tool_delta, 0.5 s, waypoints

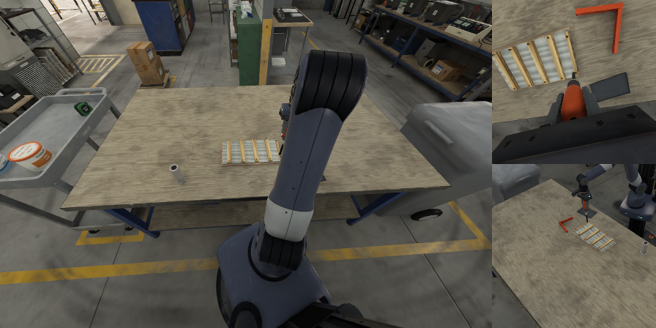R 187 489 555, -8 100 -5, 99 8 11, 34. Base. Camera 688, 0 80 60, 100 0 0

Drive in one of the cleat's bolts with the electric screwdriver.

R501496500491501500490 B500500500
